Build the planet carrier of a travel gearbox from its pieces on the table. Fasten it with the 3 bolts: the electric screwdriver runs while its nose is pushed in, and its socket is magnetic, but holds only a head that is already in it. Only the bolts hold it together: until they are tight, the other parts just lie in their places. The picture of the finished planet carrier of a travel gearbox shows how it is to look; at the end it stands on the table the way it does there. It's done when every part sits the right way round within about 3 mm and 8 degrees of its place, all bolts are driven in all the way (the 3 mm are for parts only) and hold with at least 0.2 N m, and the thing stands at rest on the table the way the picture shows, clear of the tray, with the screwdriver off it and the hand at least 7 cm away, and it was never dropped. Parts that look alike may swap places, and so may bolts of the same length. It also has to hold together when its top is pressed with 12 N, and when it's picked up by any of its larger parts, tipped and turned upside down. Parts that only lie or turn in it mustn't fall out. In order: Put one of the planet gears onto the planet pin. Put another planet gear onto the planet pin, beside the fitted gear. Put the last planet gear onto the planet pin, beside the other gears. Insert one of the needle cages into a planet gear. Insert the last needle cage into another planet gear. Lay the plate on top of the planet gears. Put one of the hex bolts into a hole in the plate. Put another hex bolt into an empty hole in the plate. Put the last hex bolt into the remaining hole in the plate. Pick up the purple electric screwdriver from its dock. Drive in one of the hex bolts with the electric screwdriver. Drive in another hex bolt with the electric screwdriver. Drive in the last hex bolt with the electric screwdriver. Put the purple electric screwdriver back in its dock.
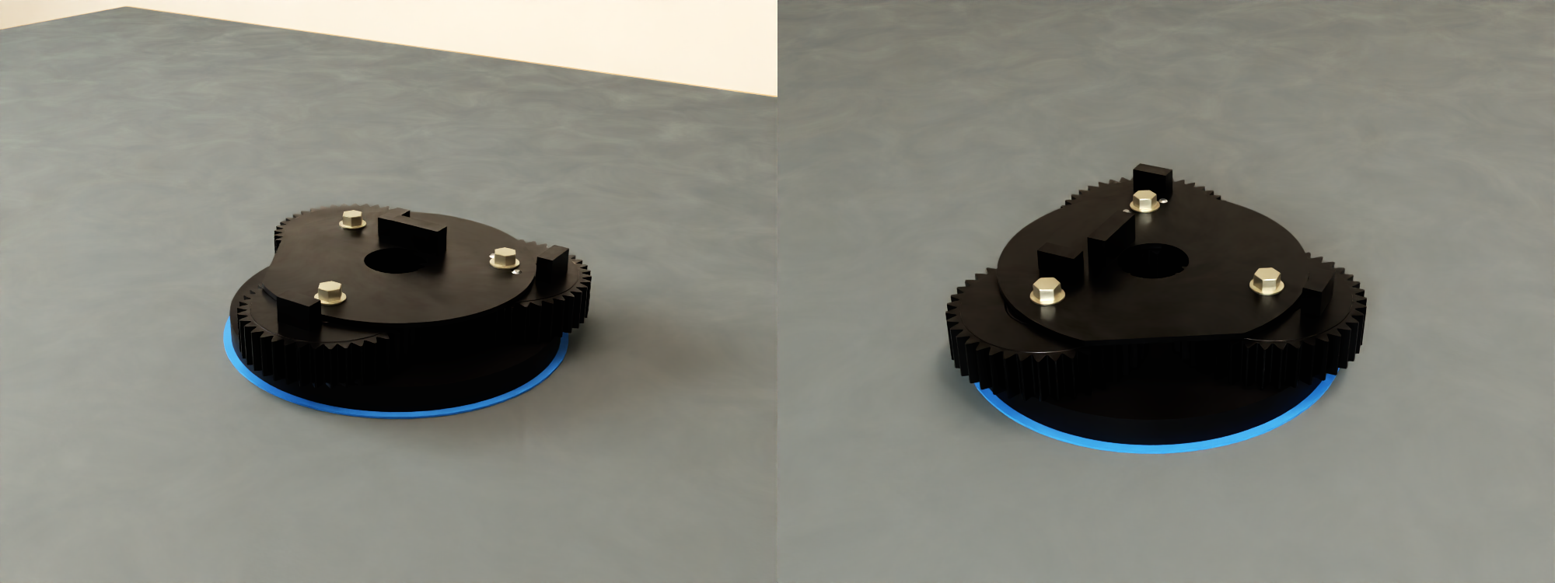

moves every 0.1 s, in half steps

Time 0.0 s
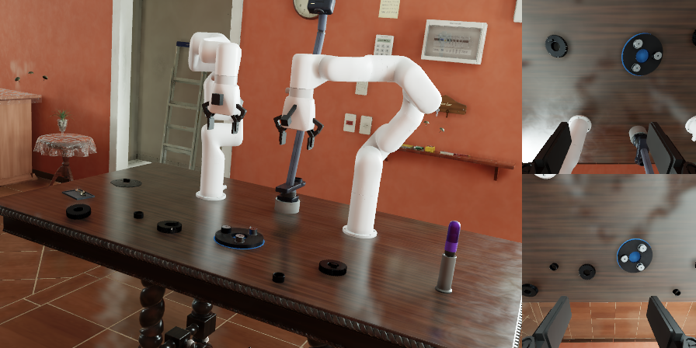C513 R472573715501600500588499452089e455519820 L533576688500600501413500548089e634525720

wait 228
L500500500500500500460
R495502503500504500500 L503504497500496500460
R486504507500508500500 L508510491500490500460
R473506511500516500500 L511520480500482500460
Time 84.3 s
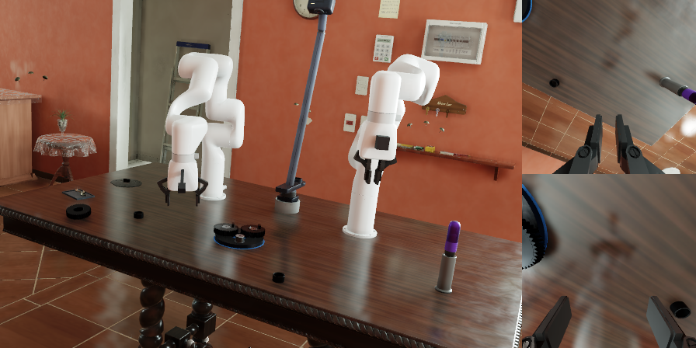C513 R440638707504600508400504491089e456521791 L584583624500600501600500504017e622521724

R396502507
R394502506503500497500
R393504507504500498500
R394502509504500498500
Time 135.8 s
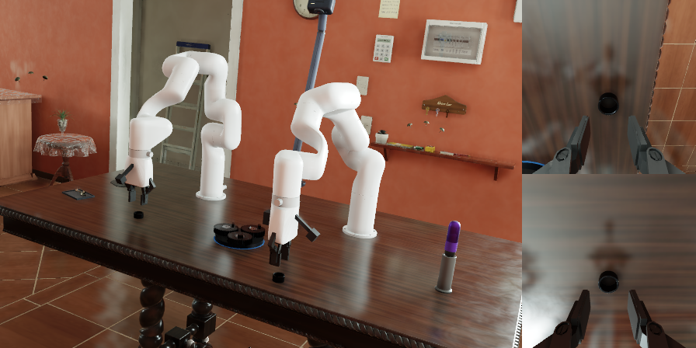C513 R401643726500600500413500549048e448521797 L523643614500600501452500412048e558541705

L501508498
L503520500
L504534501
L504540501
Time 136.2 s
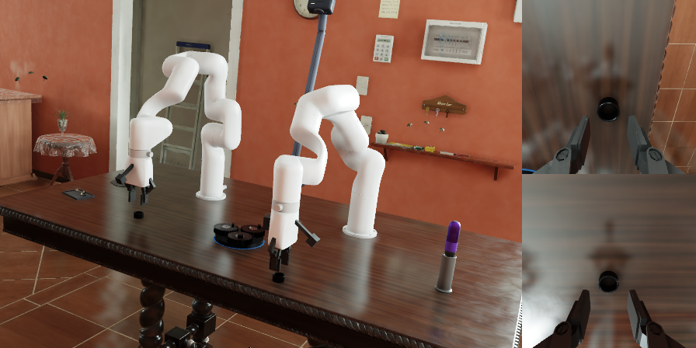C513 R401643726500600500413500549048e448521797 L523647613500600500452500412048e558542704

L504536501
L503526500
L498516499
L500512500
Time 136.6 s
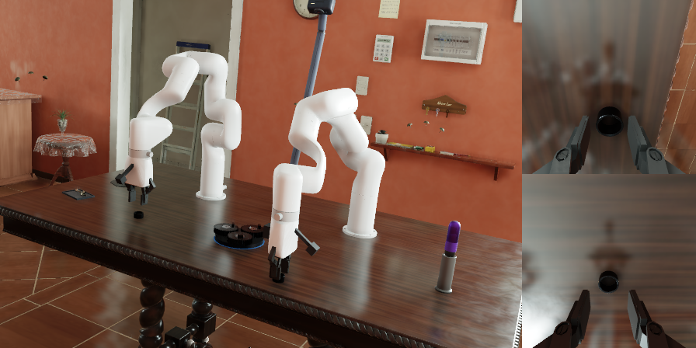C513 R401643726500600500413500549048e448521797 L524653614500600501452501412048e556544703

hold
hold
L500500500500500500460
L500500500500500500460
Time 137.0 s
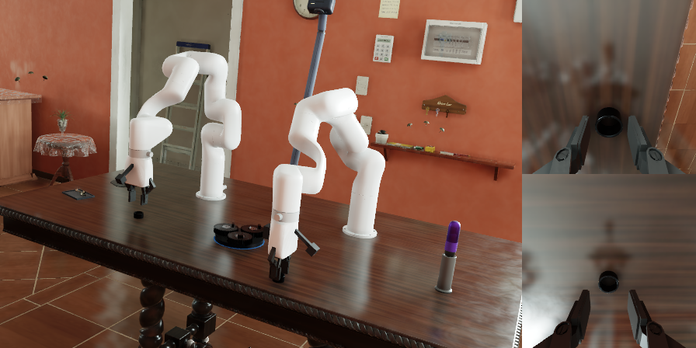C513 R401643726500600500413500549048e448521797 L524653613500600501452500412047e556544702

L500500500500500500460
L500500500500500500460
L500500500500500500464
hold
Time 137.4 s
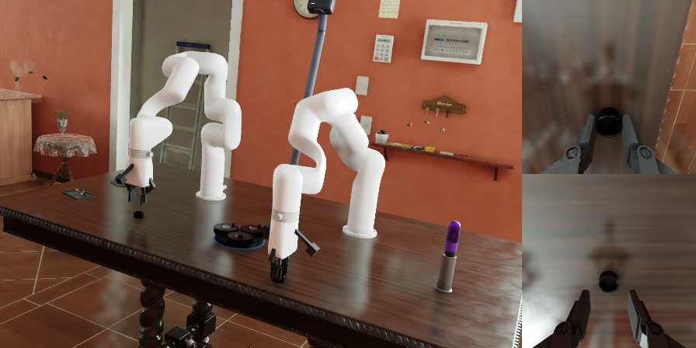C513 R401643726500600500413500549048e448521797 L524653613500600501452500412034e556544702

hold
hold
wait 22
L500494500
L500484500e498496509
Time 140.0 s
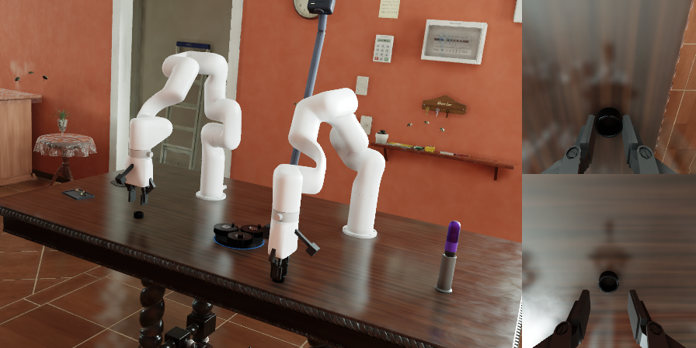C513 R401643726500600500413500549048e448521797 L524653613500600501452500412034e556544703

L499466502
L496448507500502500500
L492440516500508500500
L483446533501516498500
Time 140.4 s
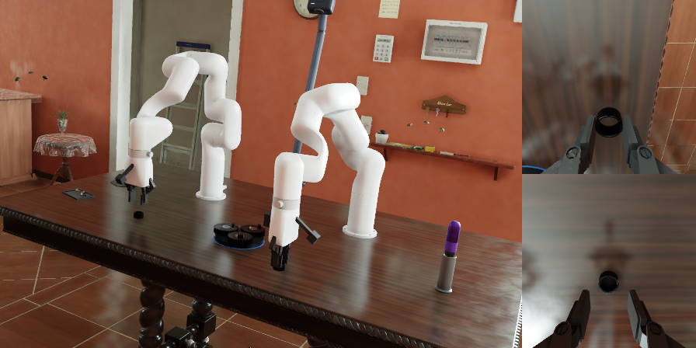C513 R401643726500600500413500549048e448521797 L523645614499600500451500413034e559540706

L477460553501524498500
L470472568500530500500
L468488577500534500500
L461496582501538498500e517476540
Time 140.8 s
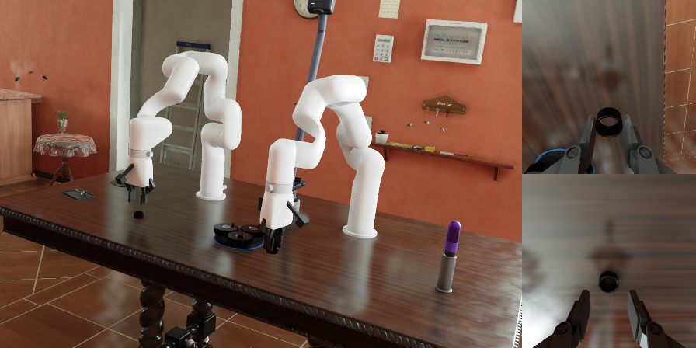C513 R401643726500600500413500549048e448521797 L518637629499600501433500426034e564533714

L459496581498538499500
L462496580498536499500
L462496580500536500500
L457498584503538500500
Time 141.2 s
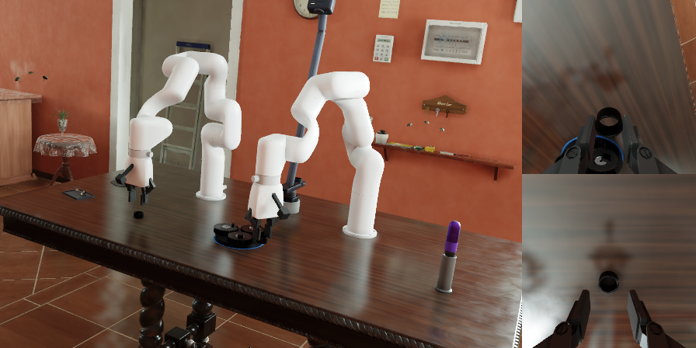C513 R401643726500600500413500549048e448521797 L510636646500600500415499447034e569528721

L457502584501538498500
L461500579500538500500
L458498579500538500500
L459498578500536500500
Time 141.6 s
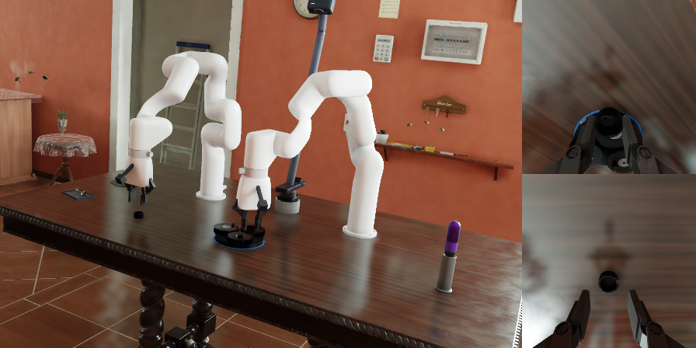C513 R401643726500600500413500549048e448521797 L501636664500600500404500473034e572526725

L465502567500532500500e502498520
L471508554500526500500
L481520542501520498500
L491524524500510500500
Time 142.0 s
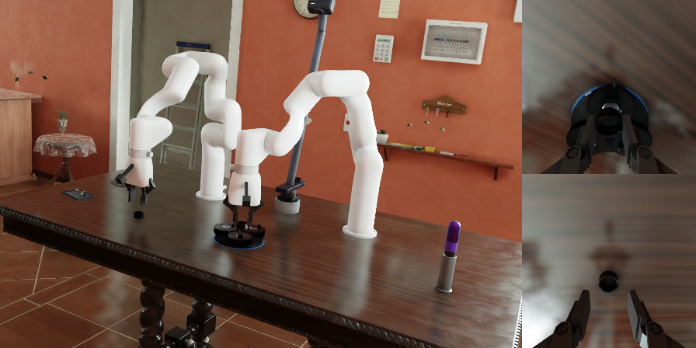C513 R401643726500600500413500549048e448521797 L495638676501600500400501493034e571526728

L498522509
L500514503
L500506500
L500502500500502500500
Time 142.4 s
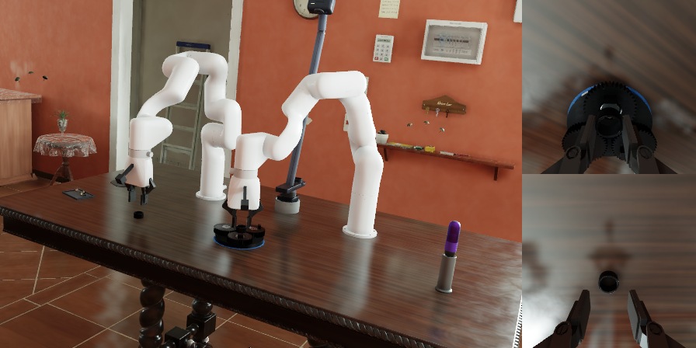C513 R401643726500600500413500549048e448521797 L495642677500600500400500494034e570527728

hold
hold
hold
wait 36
L497502500502500501500
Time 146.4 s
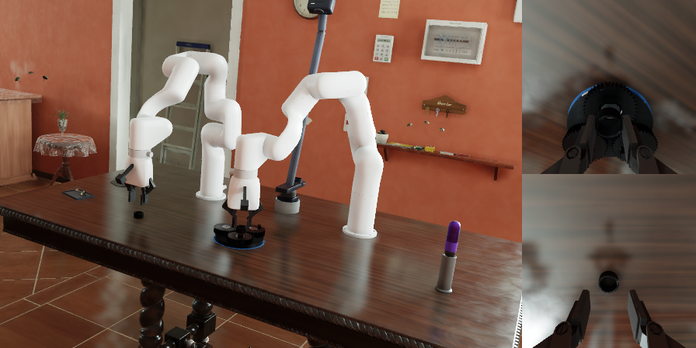C513 R401643726500600500413500549048e448521797 L495642677500600500400500495034e570527728

L497504500
L498506499502510501500
L498508499500524500500
L503508497500532500500
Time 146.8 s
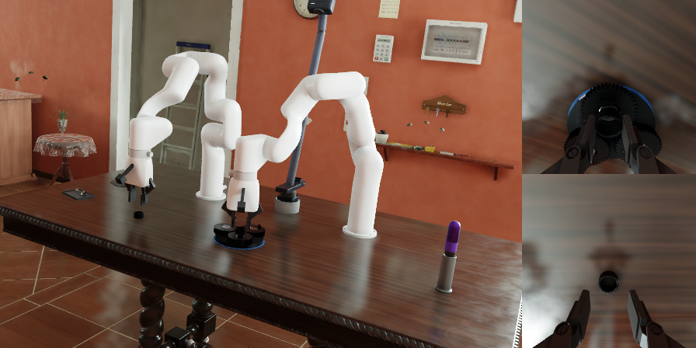C513 R401643726500600500413500549048e448521797 L494643677500600501400500507034e569527727

L501506498500530500500
L500504497500500500500
L498506499500462500500
L501504496500438500500
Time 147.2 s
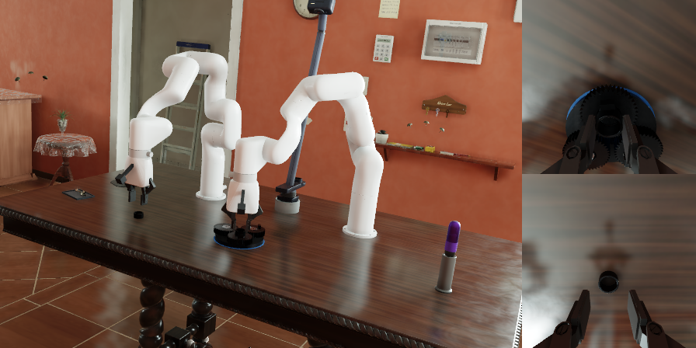C513 R401643726500600500413500549048e448521797 L494644676500600501400500496034e568528727

L501504496500438500500
L500506500500478500500
L503506500500530500500
L503506500500560500500
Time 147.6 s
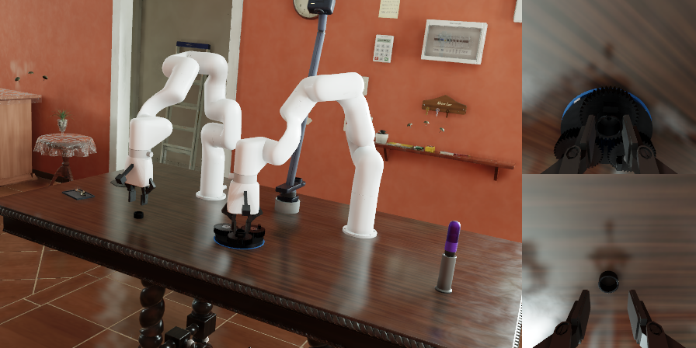C513 R401643726500600500413500549048e448521797 L494645676499600501400500493034e568528727

L504504501500562500500
L503504503500524500500
L503504503501474498500
L502506501501464498500
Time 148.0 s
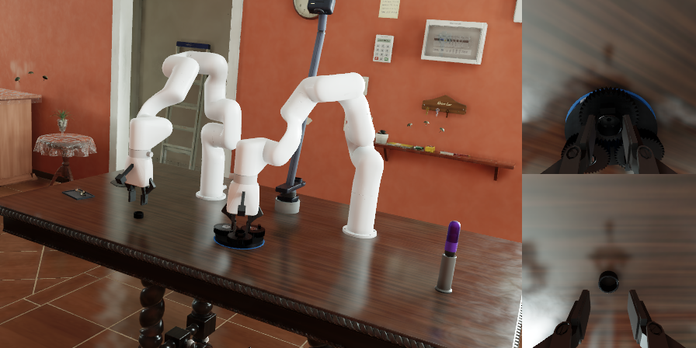C513 R401643726500600500413500549048e448521797 L494646676499600501400499499034e568528726

L502506501
L502504501500496500500
L502502501
hold
hold
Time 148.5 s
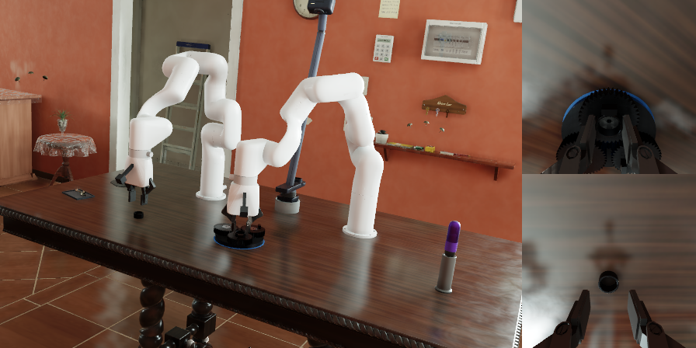C513 R401643726500600500413500549048e448521797 L494646676499600501400499495034e568528726

Le521494455
hold
L501498498501496498500
L500500500500498500500
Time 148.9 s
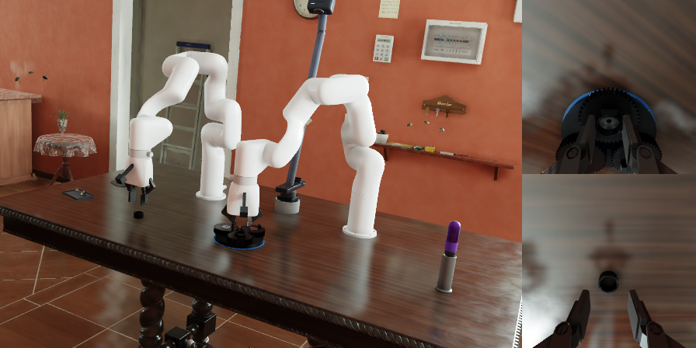C513 R401643726500600500413500549048e448521797 L494647676499600501400499495034e570527720

hold
L500500500500500500500
hold
hold
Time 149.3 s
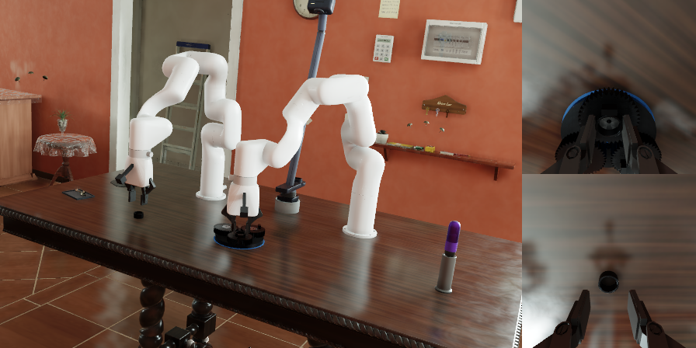C513 R401643726500600500413500549048e448521797 L494647676500600501400500494034e570527720

hold
L501500498500498500514
L501500498500498500504
hold
hold
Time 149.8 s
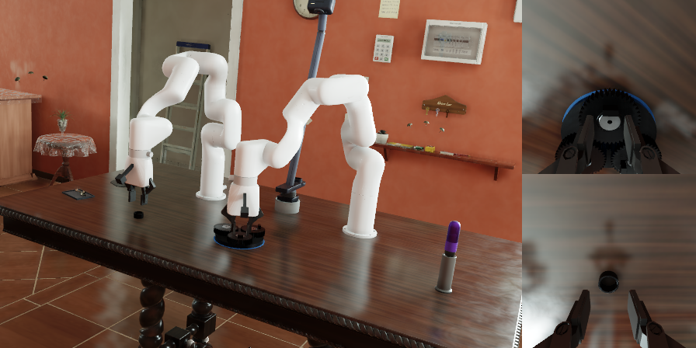C513 R401643726500600500413500549048e448521797 L495647676500600501400500493038e570527720

hold
hold
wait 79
L500492500
L500478500
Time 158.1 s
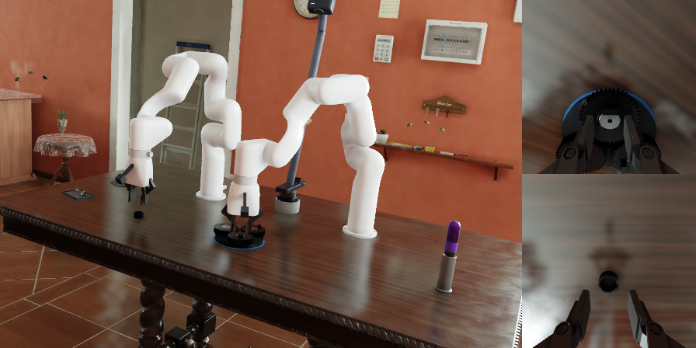C513 R401643726500600500413500549048e448521797 L495646676500600501400500493038e571527720

L508460496500498500500
L521446494500496500514
L542442483500492500500
L566450474501486498500
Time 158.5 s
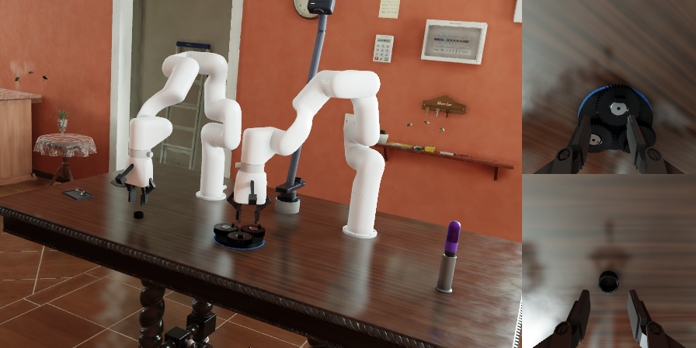C513 R401643726500600500413500549048e448521797 L499636675499600500400499490046e579523722

L585462466501482498500
L596468465501482498500
L600472466500480500500
L602476465500480500500
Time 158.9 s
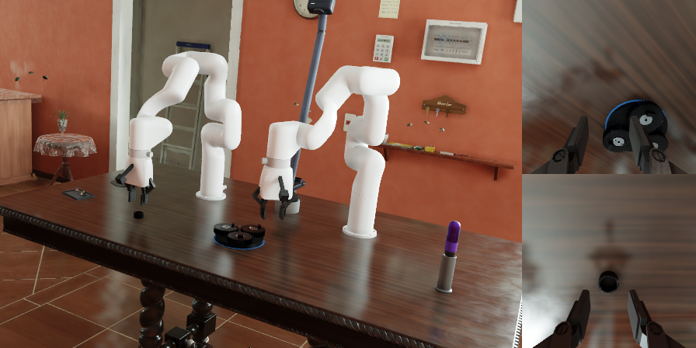C513 R401643726500600500413500549048e448521797 L521628666499600501403499475052e594519724

L600476466501482498500
L600474463501480498500
L600472461501480498500
L596474462500480497500e556502517
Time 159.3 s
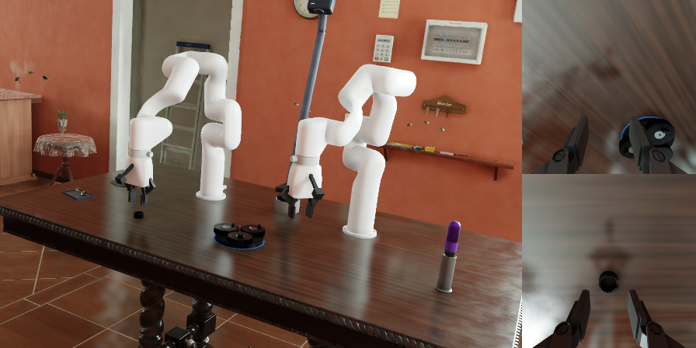C513 R401643726500600500413500549048e448521797 L542622658499600501408500462052e608518728

L599472462498480499500
L597472464500480500500
L600472463501480498500
L600474466501482498500
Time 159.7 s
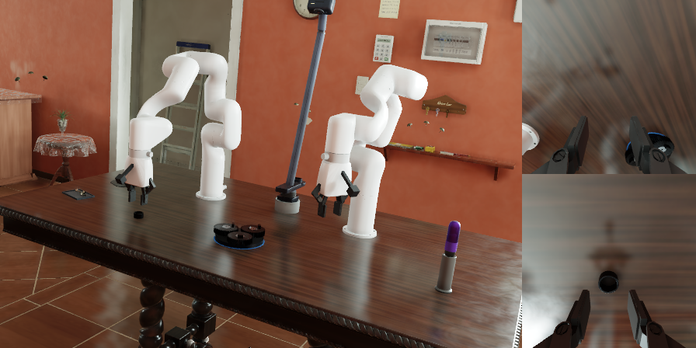C513 R401643726500600500413500549048e448521797 L563617650499600501414500448052e618519733

L603474463500480500500
L606476460498480499500
L600476461500480497500
L597474461501480498500
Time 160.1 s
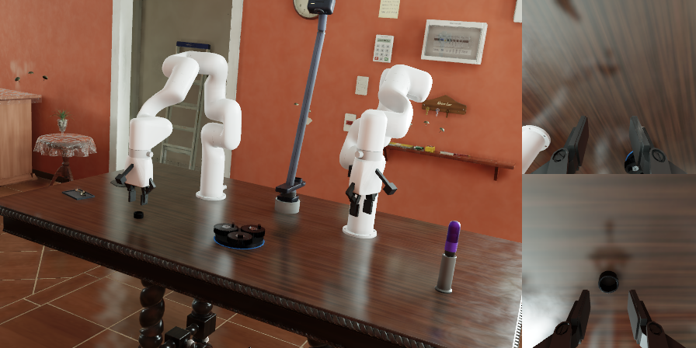C513 R401643726500600500413500549048e448521797 L582612643499600500422499438052e623521737

L595474464501480498500
L600474463500480500500
L596472462500482500500
L600472461501480498500
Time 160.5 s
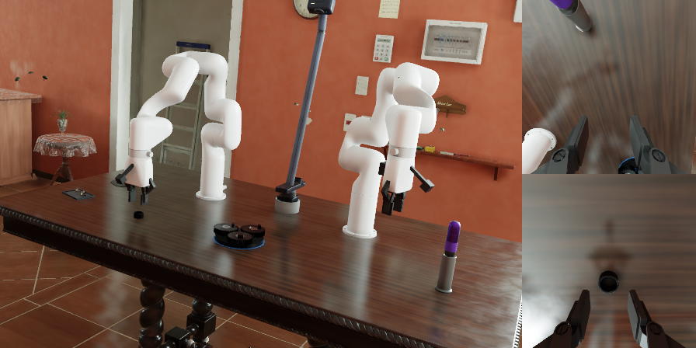C513 R401643726500600500413500549048e448521797 L606606633499600501433500426052e622520737

L597474461500480497500
L603474463498480499500
L603474463500480500500
L596474460500482500500
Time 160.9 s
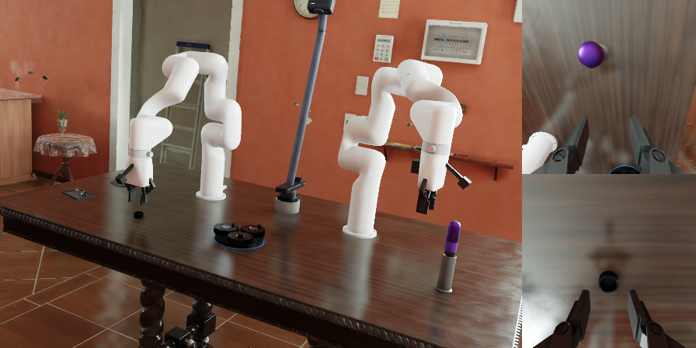C513 R401643726500600500413500549048e448521797 L627600625499600500445500417052e617519731

L585480464500484500500
L573486472498484499500
L552496481498488499500
L533506488
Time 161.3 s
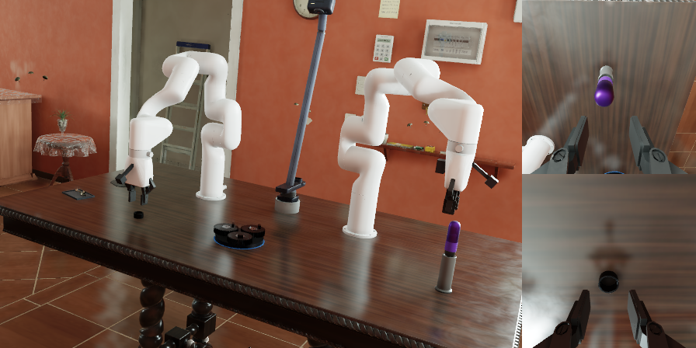C513 R401643726500600500413500549048e448521797 L639598619499600500453499412052e609519721

L517512496501496498500
L505510497
L498506499500500500500
L502502501
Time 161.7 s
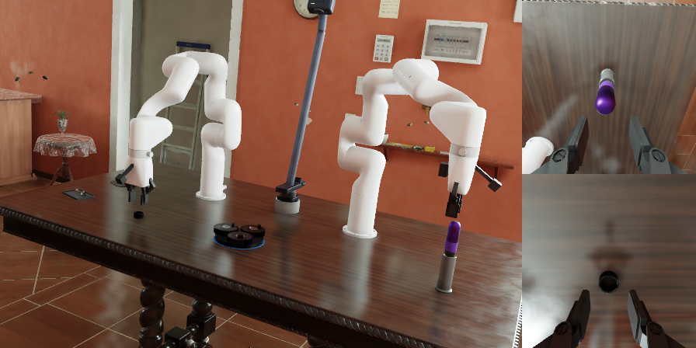C513 R401643726500600500413500549048e448521797 L642600619499600500454500411052e607520718

hold
hold
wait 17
R500502500
R502512501
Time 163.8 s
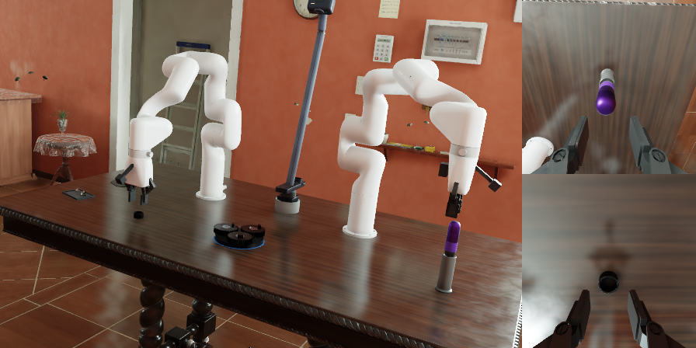C513 R401643726500600500413500549048e448521797 L642600619499600500454500411052e607519718

R505524504
R506538505
R505542504
R503536503
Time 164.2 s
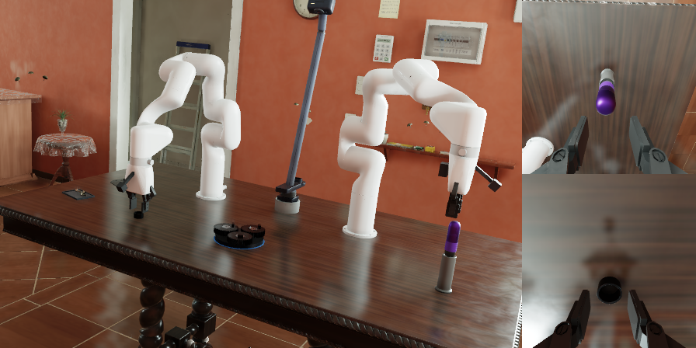C513 R402651727500600500413500549048e445522793 L642600619499600500454500411052e607519718

R500524500
R498514499
R499510502
R498502499
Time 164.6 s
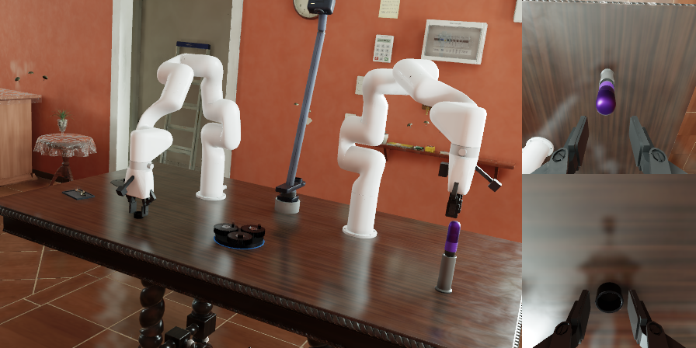C513 R402654726500600500413500549048e444523791 L642600619499600500454500411052e607519718

hold
R500500500500500500460
R500500500500500500460
R500500500500500500460
R500500500500500500460
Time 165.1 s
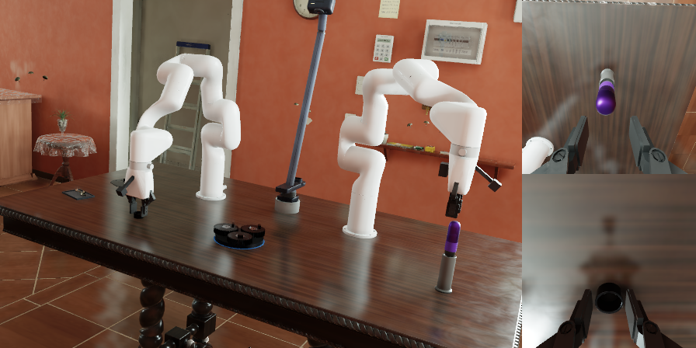C513 R402654726500600500413500549038e444523791 L642600619499600500454500411052e607519718

R500500500500500500462
hold
hold
hold
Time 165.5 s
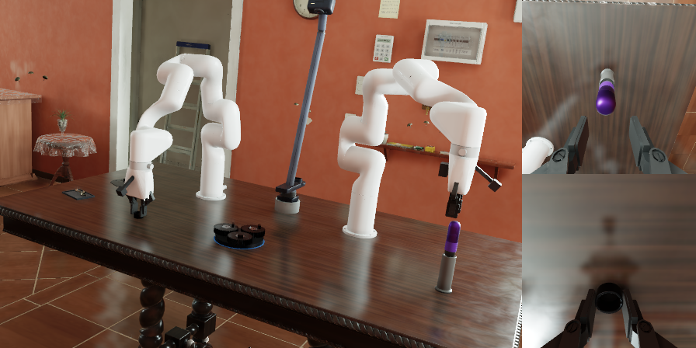C513 R401654726500600500413500549034e444523791 L642600619499600500454500411052e607519718

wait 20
R500496500
R502484501
R503466500
R507448498500502500500
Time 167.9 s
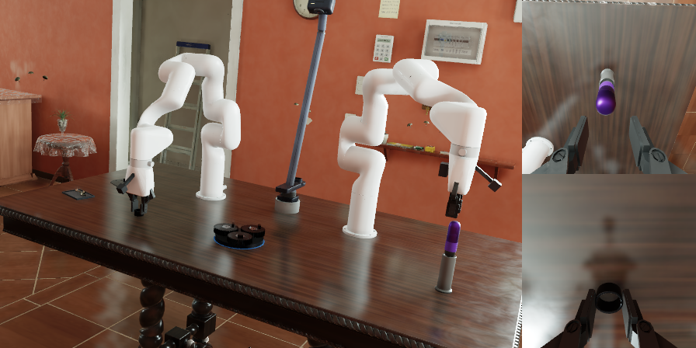C513 R402650727500600500413500549033e446522793 L642600619499600500454500411052e607519718

R519442495500504500500
R539446488500508500500
R561458486501512498500
R583472478501516498500
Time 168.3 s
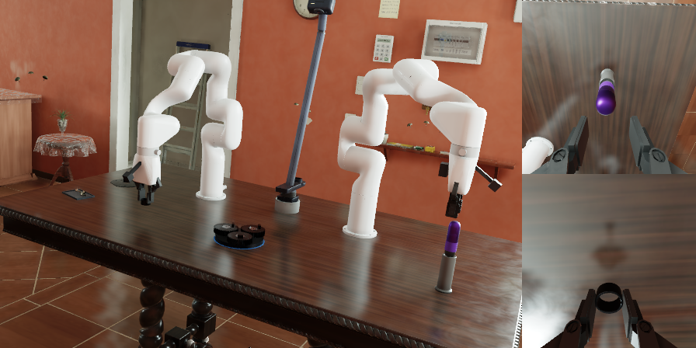C513 R410639724500600499416500554033e453519800 L642600619499600500454500411052e607519718

R594488474501518498500
R601496472500518500500
R599498471500520500500
R607500471500520500500
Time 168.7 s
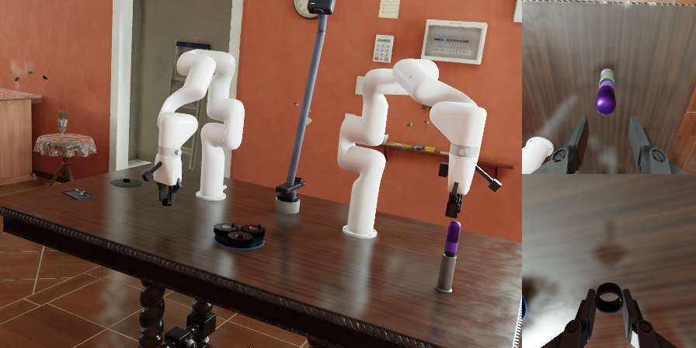C513 R430638718500600500424500565033e457519802 L642600619499600500454500411052e607519718

R605498470500520500500
R602498468500520500500
R605500467501520498500
R604498469498520499500
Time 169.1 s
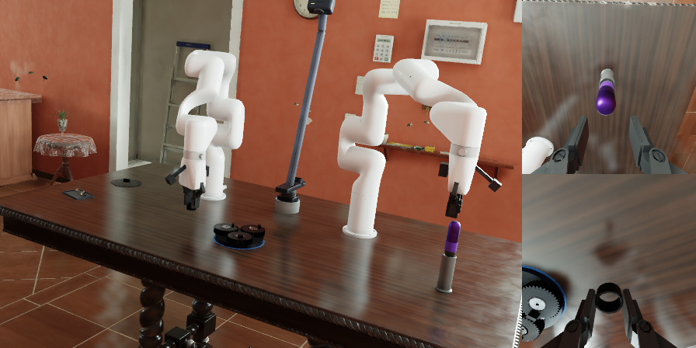C513 R453637711500600500435500576033e459519799 L642600619499600500454500411052e607519718

R602496470498520499500
R604496469498520499500
R604496469500520500500
R604496469500520500500
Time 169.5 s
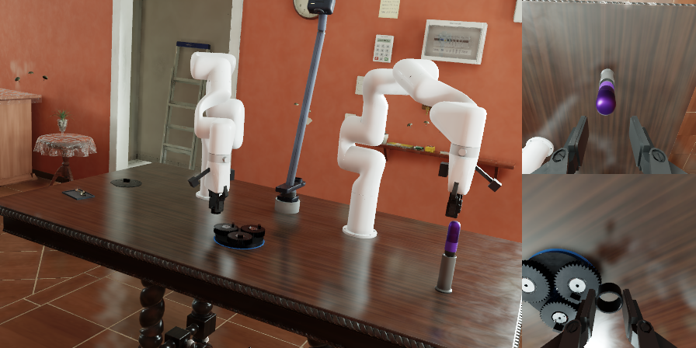C513 R475637705500600500447500585033e460521794 L642600619499600500454500411052e607519718

R604498469500520500500
R601498469500520500500
R593500473500518500500
R575508479498514499500
